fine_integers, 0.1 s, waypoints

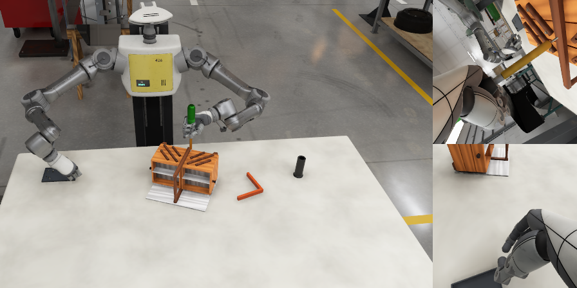R 580 -367 68, -51 6 -86, 59 75 -30, 1, tips 18 38 123, 19 64 124, 7 47 80, -11 43 71. L 685 130 303, 89 -43 -12, 44 89 8, 0, tips 23 -65 115, 22 -42 71, 6 -40 72, -10 -38 65. Base. Camera 2077 -5 1333, -78 15 -60, 15 99 5
58011,-36669,6780,-9349,-24421,1779,91,1754,3806,12290,1887,6370,12376,654,4665,7967,-1060,4309,7085,68540,13018,30329,4451,16391,-2773,0,2267,-6489,11485,2182,-4216,7118,633,-4033,7180,-1017,-3845,6457,0,0,0

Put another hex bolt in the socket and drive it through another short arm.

52631,-45224,3503,-443,-28905,1518,131,1768,3801,12287,1851,6374,12372,733,4660,7842,-1063,4321,7026,68329,13411,29331,4561,16231,-2775,0,2454,-7116,10965,2252,-4911,6020,654,-5033,6381,-1099,-4744,5765,-11,-42,2
